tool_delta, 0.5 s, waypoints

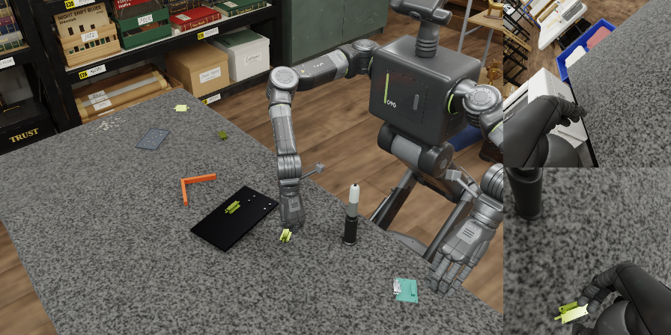R 65 1079 1109, -21 86 47, 30 51 -81, 20, tips 15 29 124, 23 64 126, 6 64 125, -10 40 66, -21 39 60. L 378 840 687, 0 100 1, 80 -1 60, 96, tips 15 12 123, 21 -106 124, 4 -106 125, -13 -107 122, -28 -104 102. Base. Camera 1155, -3 61 79, 100 5 0

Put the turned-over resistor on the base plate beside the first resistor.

R500494502486530561500t500500500m500500500r500501500l500500500 L500500500500500500500t500500500 B500500500
